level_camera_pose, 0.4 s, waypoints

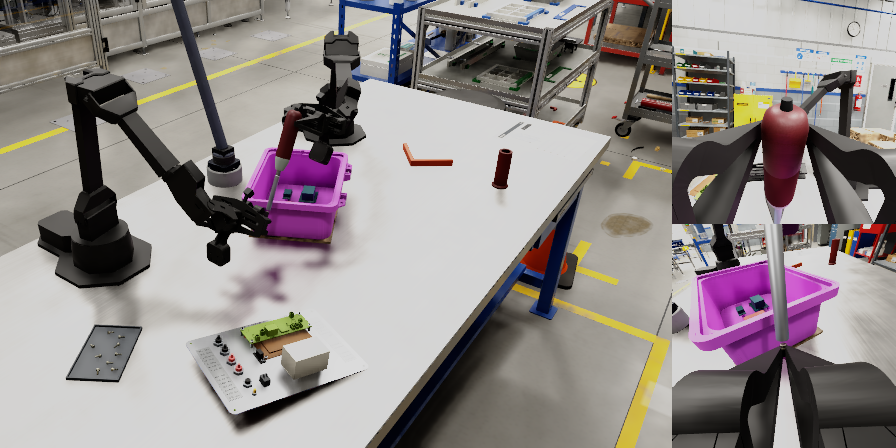R -140 739 1250, 50 46 73, 81 4 -58, 2. L -81 540 1324, -63 -18 -76, -77 1 64, 35. Camera 852, 2 52 86, 100 -3 0
R465685562550546573581504442002 L480635581437482424423501564035

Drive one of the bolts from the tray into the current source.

R465684563550545573581504442000 L480635581437482424423500564025
